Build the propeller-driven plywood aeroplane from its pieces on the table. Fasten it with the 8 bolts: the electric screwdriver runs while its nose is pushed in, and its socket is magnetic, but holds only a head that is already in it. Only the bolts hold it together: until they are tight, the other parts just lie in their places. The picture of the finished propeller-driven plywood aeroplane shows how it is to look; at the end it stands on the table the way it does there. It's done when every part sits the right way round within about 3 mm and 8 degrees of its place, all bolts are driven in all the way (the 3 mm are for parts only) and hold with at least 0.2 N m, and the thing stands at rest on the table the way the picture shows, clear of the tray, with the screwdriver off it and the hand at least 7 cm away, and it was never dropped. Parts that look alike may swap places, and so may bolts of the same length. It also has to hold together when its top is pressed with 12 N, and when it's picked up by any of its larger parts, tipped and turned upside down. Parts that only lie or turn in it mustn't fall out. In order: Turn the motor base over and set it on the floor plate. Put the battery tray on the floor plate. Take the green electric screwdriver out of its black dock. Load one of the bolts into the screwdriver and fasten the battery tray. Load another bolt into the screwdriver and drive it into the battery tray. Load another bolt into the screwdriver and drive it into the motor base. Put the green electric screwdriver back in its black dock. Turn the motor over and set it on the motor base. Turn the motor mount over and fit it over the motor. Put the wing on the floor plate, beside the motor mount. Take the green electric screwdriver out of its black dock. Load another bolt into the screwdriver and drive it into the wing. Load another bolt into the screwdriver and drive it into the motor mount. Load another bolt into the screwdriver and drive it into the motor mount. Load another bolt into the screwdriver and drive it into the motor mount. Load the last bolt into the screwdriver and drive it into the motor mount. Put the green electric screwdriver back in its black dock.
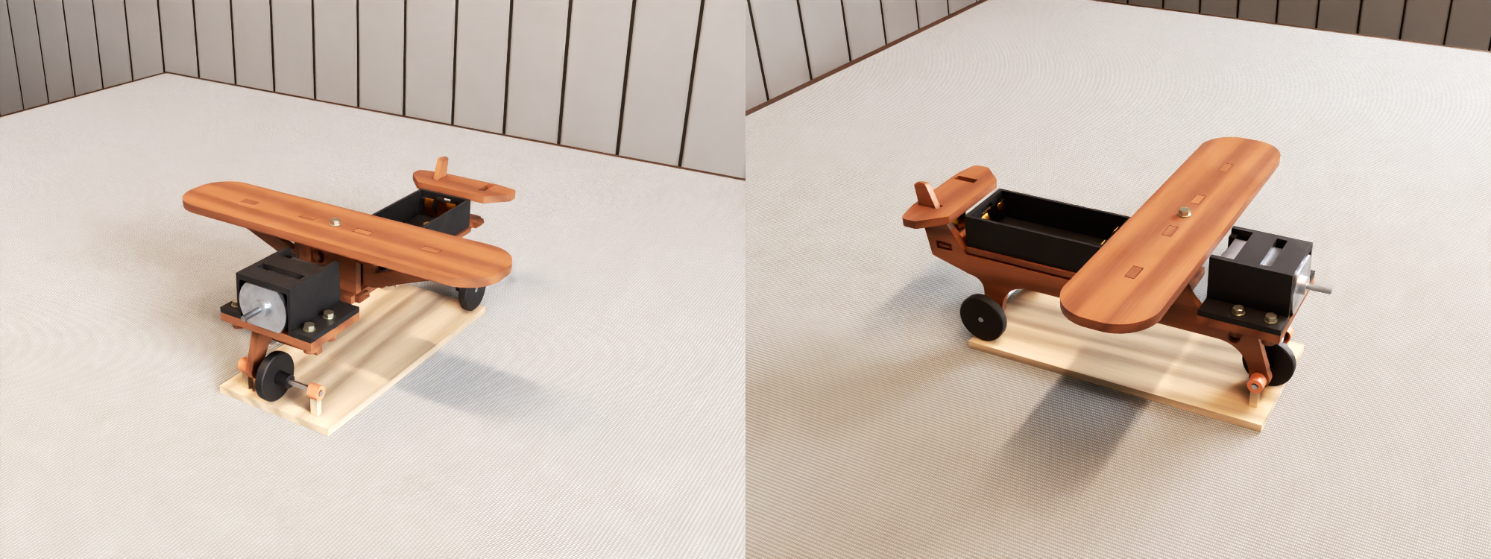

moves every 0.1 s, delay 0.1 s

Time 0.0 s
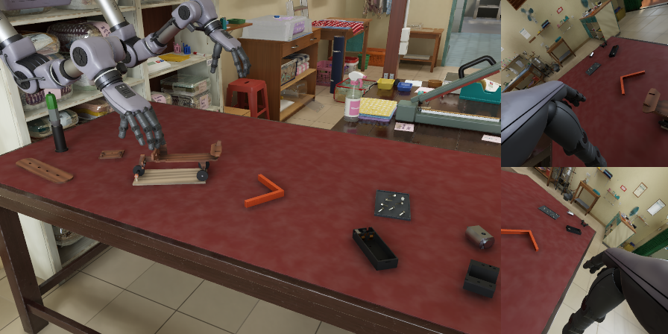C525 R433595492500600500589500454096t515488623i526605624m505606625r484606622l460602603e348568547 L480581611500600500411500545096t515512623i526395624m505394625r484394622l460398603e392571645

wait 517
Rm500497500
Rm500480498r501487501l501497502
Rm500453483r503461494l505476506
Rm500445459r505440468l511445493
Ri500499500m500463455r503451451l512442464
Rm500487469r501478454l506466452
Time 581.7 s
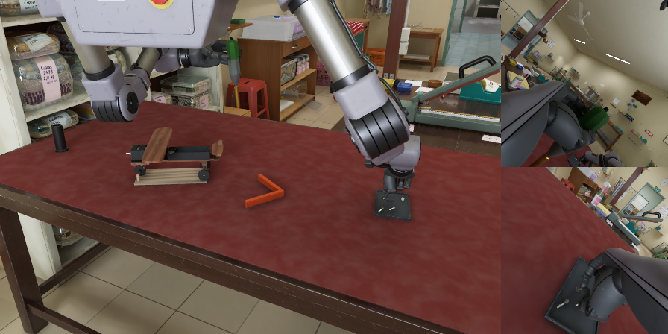C525 R597651513500600500528500596000t515540608i521551609m505544568r488541560l473538555e556565427 L486558566575507434434522428027t515475624i522433625m505433625r488434622l469438609e417576502

Li499519494r498503499
Li499519494r498503499
Li499519494r498503499
Li499519494r498503499
Li499519494r498503499
Li499519494r498503500
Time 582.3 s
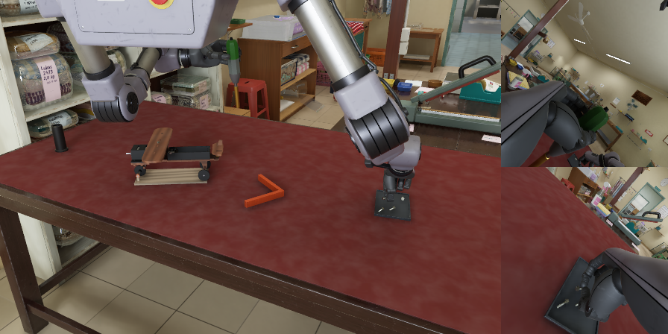C525 R597651513500600500528500596000t515540608i521551609m505544568r488541560l473538555e556565427 L486558566575507434434522428027t515475624i522433625m505433625r488434621l469438609e417576502

Li499519494r498502500
Li499519494r498503499
R499499501 Li499519494r498504499
R493497504500500502500 Li499519494r498503499
R484494508500499505500 Li499519494r498503499
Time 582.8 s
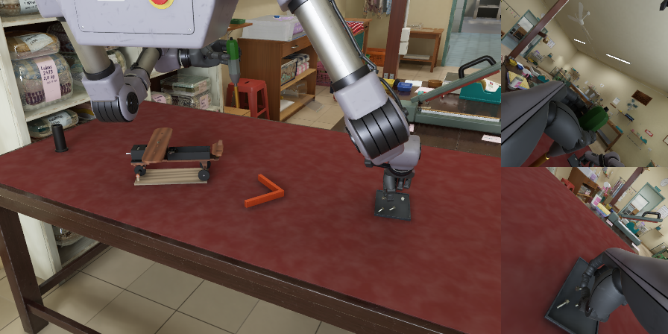C525 R597651513500600500528500596000t515540608i521551609m505544568r488541560l473538555e556565427 L486558566575507434434522428027t515475624i522433626m505433625r488434622l469438609e417576502

R473490515499499509500 Li499519494r498503499
R465487521498498512500 Li499519493r498503499
R459485526499498514500 Li499519493r498503500
R458484527499498514500 Li499519494r498503500
R458484526499498515500 Li499519494r498503499
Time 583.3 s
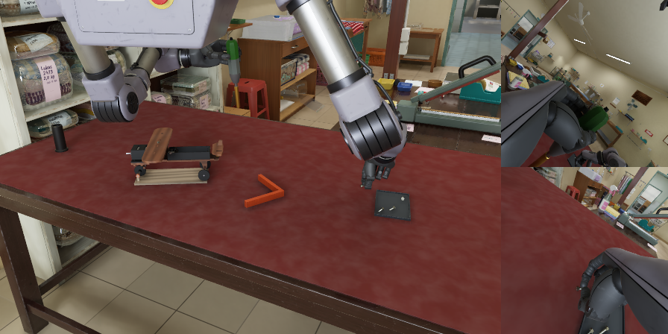C525 R578644524480598497525508597000t515540608i521551609m505544568r488541560l473538555e553568431 L486558566575507434434522428027t515476624i522433625m505433625r488434622l469438609e417576502

R459485526498498515500 Li499519494r498504499
R460485526498498515500 Li499519494r498504499
R458483527499497515500 Li499519494r498503499
R458483526499497515500t502503499 Li499519494r498503499
R457484526499498515500 Li499519493r498503499
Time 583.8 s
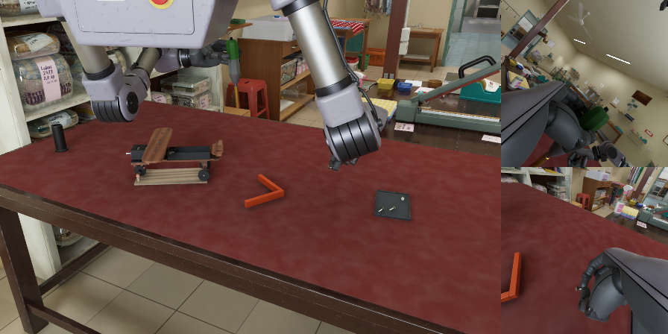C525 R558636535458591494518515597000t515540608i521551609m505544568r488541560l473538555e548572438 L486558566575507434434522428027t515475624i522433626m505433625r488434622l469438609e417576502

R456484526498498515500 Li499519493r498503499
R456484525498498515500 Li499519494r498503499
R459484526499498514500 Li499519494r498503500
R458485528499498515500 Li499519494r498502500
R457485528499498515500 Li499519494r498503499
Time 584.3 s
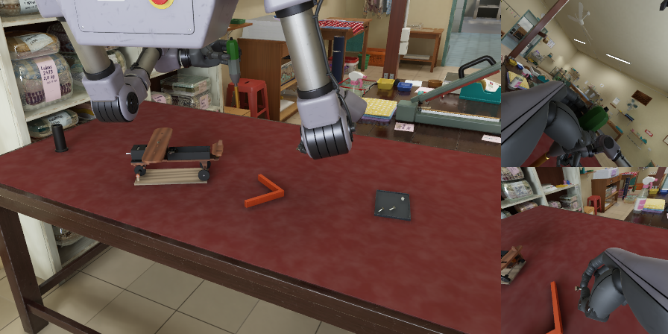C525 R535628548437577490510521597000t515540608i521551609m505544568r488541560l473538555e539577451 L486558566575507434434522428027t515475624i522433625m505433625r488434622l469438609e417576502

R457485527498498514500 Li499519494r498504499
R457486525498498514500 Li499519494r498503499
R456486526499498514500 Li499519494r498503499
R456486527499498515500 Li499519494r498503499
R457486527499498514500 Li499519494r498503499
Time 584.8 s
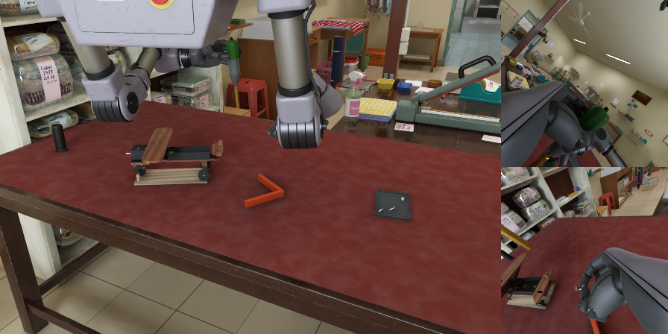C525 R512620562420558486501525597000t515540608i521551609m505544568r488541560l473538555e527579466 L486558566575507434434522428027t515475624i522433626m505433625r488434622l469438609e417576502

R459486526499498514500 Li499519493r498503500
R462486523499498513500 Li499519493r498503500
R471486517499498510500 Li499519494r498503499
R480486511499499507500 Li499519494r498504499
R489485505 Li499519494r498504499
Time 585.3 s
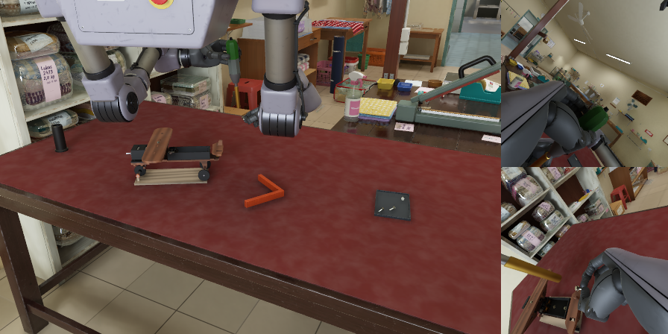C525 R493612572410540481492527596000t515540608i521551609m505544568r488541560l473538555e517577479 L486558566575507434434522428027t515476624i522433625m505433625r488434622l469438609e417576502

R494485500500500502500 Li499519494r498503499
R497490499 Li499519494r498503499
R499495499 Li499519494r498503499
Ri500495497 Li499519494r498503499
Li499519494r498503499
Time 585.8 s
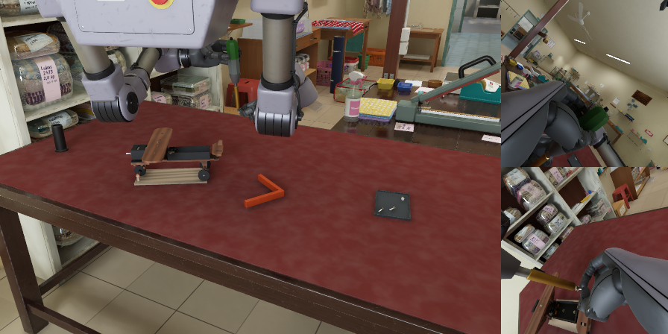C525 R490607573409537481491527596000t515540608i521551609m505544568r488541560l473538555e515577480 L486558566575507434434522428027t515475624i522433626m505433625r488434622l469438609e417576502

Li499519494r498503499
Li499519493r498503500
Li499519493r498502500
Li499519494r498503499
Li499519494r498504499
Li499519494r498503499
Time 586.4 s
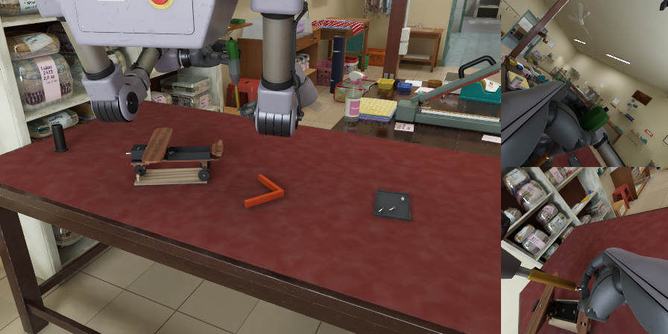C525 R490607573409537481491527596000t515540608i521551609m505544568r488541560l473538555e515577480 L486558566575507434434522428027t515476624i522433625m505433625r488434622l469438609e417576502

Li499519494r498503499
Li499519494r498503499
Li499519494r498503499
Li499519494r498503500
Li499519494r498502500
Li499519493r498503499
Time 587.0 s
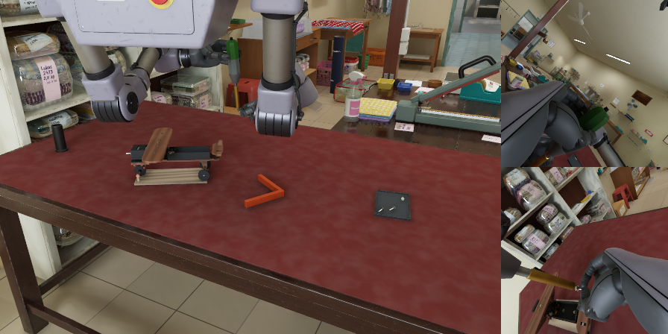C525 R490607573409537481491527596000t515540608i521551609m505544568r488541560l473538555e515577480 L486558566575507434434522428027t515475624i522433626m505433625r488434622l469438609e417576502

Li499519493r498504499
Li499519494r498503499
Li499519494r498503499
Li499519494r498503499
Li499519494r498503499
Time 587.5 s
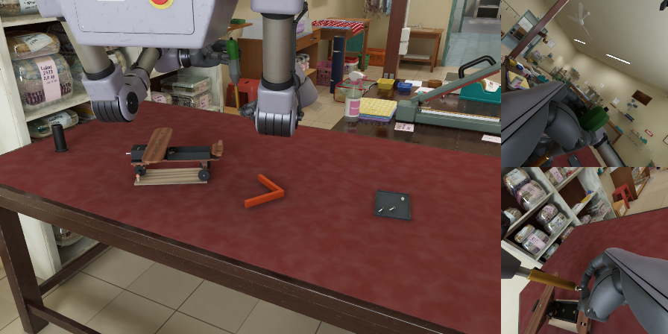C525 R490607573409537481491527596000t515540608i521551609m505544568r488541560l473538555e515577480 L486558566575507434434522428027t515475624i522433625m505433625r488434622l469438609e417576502

Li499519494r498503500
Li499519494r498502500
Li499519494r498503499
Li499519494r498504499
Li499519493r498503499
Li499519493r498503499
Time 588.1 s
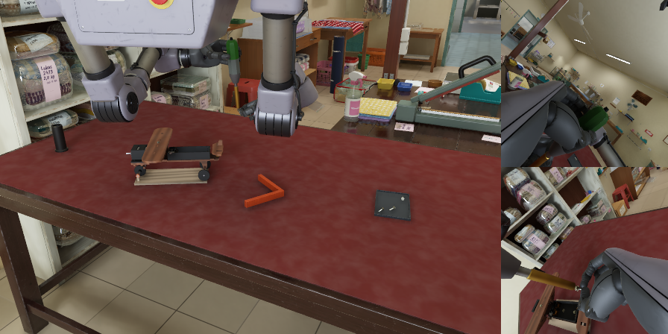C525 R490607573409537481491527596000t515540608i521551609m505544568r488541560l473538555e515577480 L486558566575507434434522428027t515475624i522433626m505433625r488434622l469438609e417576502

Li499519494r498503499
Li499519494r498503499
Li499519494r498502500
Li499519494r498502500
Li499519494r498503499
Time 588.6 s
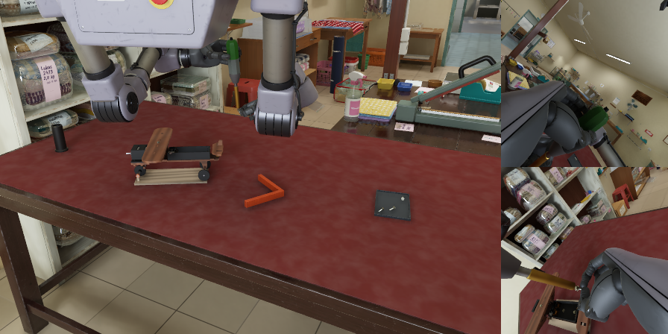C525 R490607573409537481491527596000t515540608i521551609m505544568r488541560l473538555e515577480 L486558566575507434434522428027t515475624i522433625m505433625r487433622l469438609e417576502

Rt502503499 Li499519494r498504499
Li499519494r498503499
Li499519493r498503500
Li499519493r498503500
Li499519494r498503499
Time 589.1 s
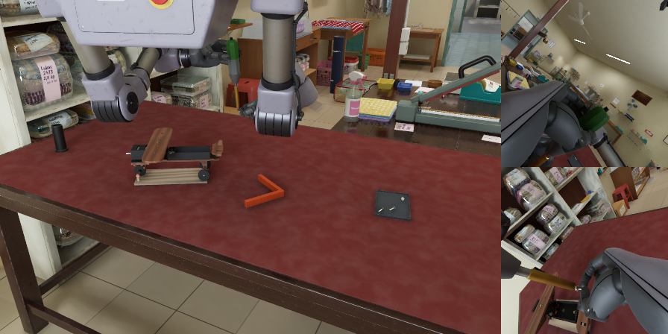C525 R490607573409537481491527596000t515539608i521551609m505544568r488541560l473538555e515577480 L486558566575507434434522428027t515476624i522433625m505433625r488434622l469438609e417576502

Li499519494r498504499
Li499519494r498504499
Li499519494r498503499
Li499519494r498503499
Li499519494r498503499
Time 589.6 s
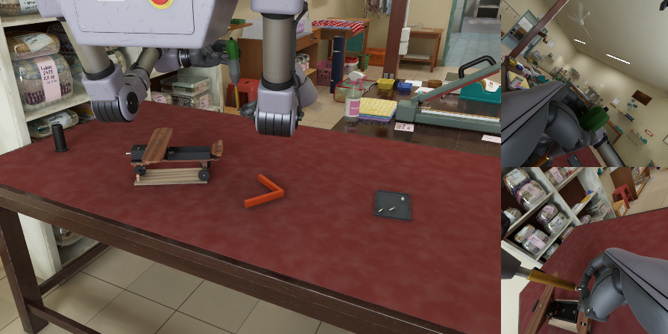C525 R490607573409537481491527596000t515539608i521551609m505544568r488541560l473538555e515577480 L486558566575507434434522428027t515475624i522433626m505433625r488434622l469438609e417576502

Li499519494r498503499
Li499519494r498503499
Li499519494r498503499
Li499519493r498503500
Li499519493r498503500
Li499519494r498503499
Li499519494r498504499
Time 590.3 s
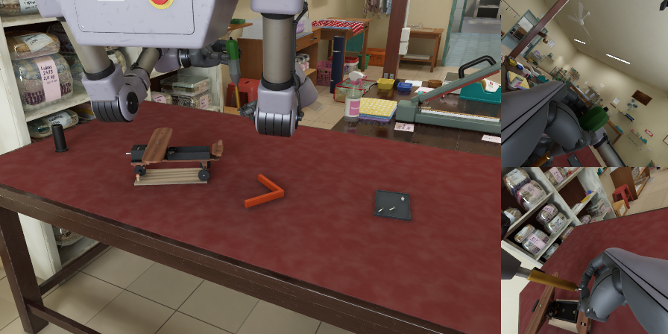C525 R490607573409537481491527596000t515539608i521551609m505544568r488541560l473538555e515577480 L486558566575507434434522428027t515476624i522433625m505433625r488434622l469438609e417576502

Li499519494r498504499
Li499519494r498503499
Li499519494r498503499
Li499519494r498503499
Li499519494r498503499
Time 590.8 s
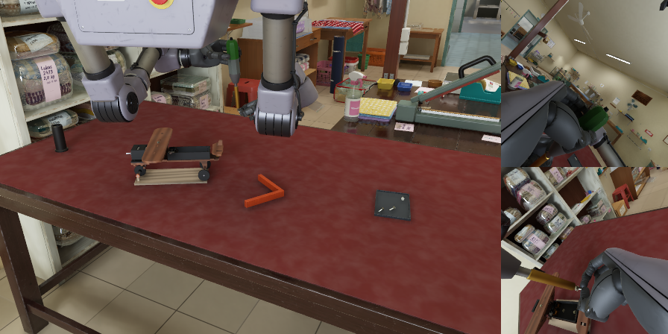C525 R490607573409537481491527596000t515539608i521551609m505544568r488541560l473538555e515577480 L486558566575507434434522428027t515475624i522433626m505433625r488434622l469438609e417576502

Li499519494r498503499
Li499519494r498503500
Li499519493r498502500
Li499519493r498503499
Li499519494r498504499
Li499519494r498503499
Li499519494r498503499
